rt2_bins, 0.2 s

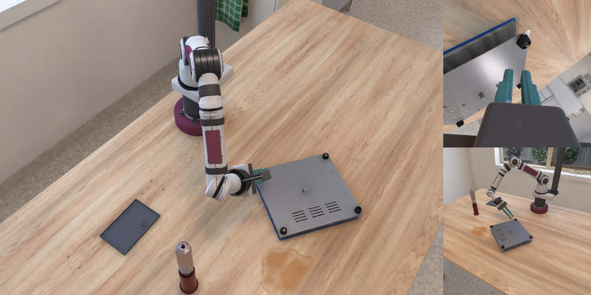R 343 -107 78, 7 79 -61, -62 51 60, 10. Camera 638 -694 986, -39 50 -77, 78 62 1

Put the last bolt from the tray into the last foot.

0 112 101 126 113 151 97 223
